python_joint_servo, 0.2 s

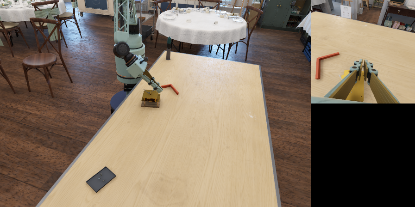R joints 94 41 109 70 46 -138, 203 -785 146, 67 -16 -73, -24 -97 0, 6. Torso joints 50. Base. Camera 69 -1916 867, 8 80 -59, 100 -8 2
arm.servo_j([1.644, 0.718, 1.905, 1.214, 0.811, -2.401])
arm.gripper.move(0.006)
torso.move(0.050)
base.move(0.000, 0.000, 0.000)

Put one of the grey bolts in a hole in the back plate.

arm.servo_j([1.638, 0.721, 1.919, 1.225, 0.813, -2.424])
arm.gripper.move(0.000)
